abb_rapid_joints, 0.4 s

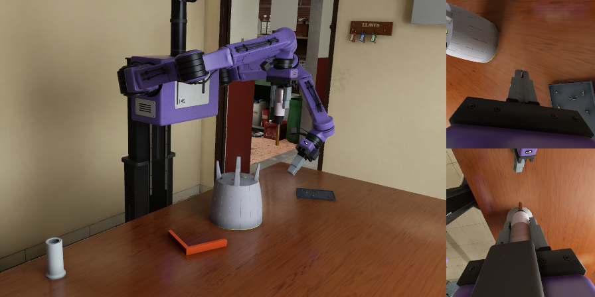R joints 104 7 98 73 54 130 110, 500 36 377, 0 0 -100, 100 2 0, 35. L joints 106 31 37 80 3 -65 23, 511 143 115, -26 -57 -78, -14 82 -56, 3. Torso joints 776. Base. Camera 1288 -1297 619, -59 77 -26, 79 62 4
T_ROB_R: MoveAbsJ [103.7,7.4,98.2,73.3,53.6,129.7,110.2], vmax, fine, tool0;
T_ROB_R: g_MoveTo 35.4;
T_ROB_L: MoveAbsJ [106.0,31.4,36.7,80.0,3.2,-65.3,22.8], vmax, fine, tool0;
T_ROB_L: g_MoveTo 2.5;
Set_torso [775.8];
Set_base [0.0,0.0,0.0];

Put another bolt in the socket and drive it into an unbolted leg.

T_ROB_R: MoveAbsJ [103.8,7.5,98.2,73.4,53.6,129.8,110.2], vmax, fine, tool0;
T_ROB_R: g_MoveTo 25.6;
T_ROB_L: MoveAbsJ [105.9,30.6,36.2,79.0,13.6,-68.7,38.2], vmax, fine, tool0;
T_ROB_L: g_MoveTo 5.3;
